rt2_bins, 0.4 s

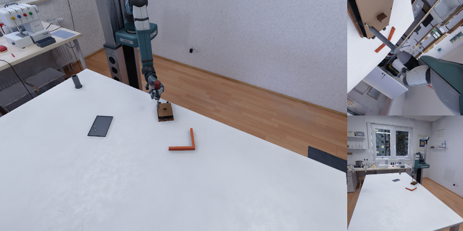R 508 -496 170, 14 -99 -1, 99 14 6, 0, tips 35 65 102, 20 40 65, 6 40 64. Base. Camera 942 -1101 780, -31 63 -71, 89 46 2

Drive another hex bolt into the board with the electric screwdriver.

0 130 128 126 128 128 128 255 128 128 128 128 128 128 128 128 128 128 128 128
